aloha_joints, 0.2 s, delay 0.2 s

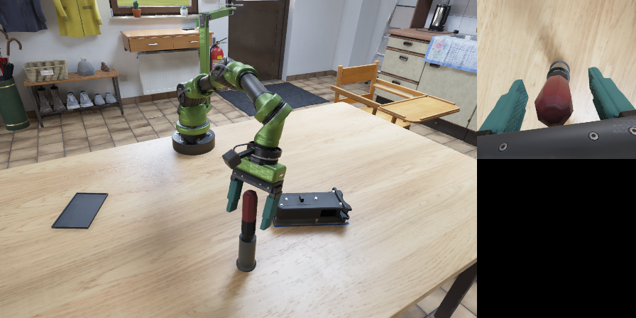R joints 39 59 -34 39 -13 92 -155, 351 -507 157, -10 -27 -96, -94 35 0, 76. Camera 453 -982 584, -22 83 -52, 96 28 3
[0.682, 1.029, -0.587, 0.682, -0.218, 1.602, -2.700, 0.81]

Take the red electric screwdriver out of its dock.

[0.691, 1.039, -0.581, 0.684, -0.210, 1.582, -2.697, 0.81]
